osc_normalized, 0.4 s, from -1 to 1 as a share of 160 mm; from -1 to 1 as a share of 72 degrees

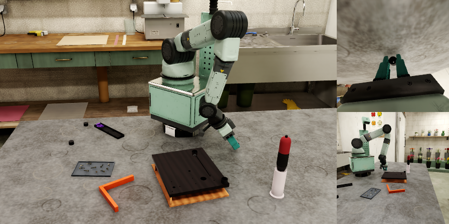R 29 298 31, -43 37 -83, -66 -76 0, 21. Camera 1141 840 712, -71 -58 -40, -63 78 0

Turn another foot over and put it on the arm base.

[0.327, -0.146, 0.204, -0.121, -0.202, 0.016, 1.00]
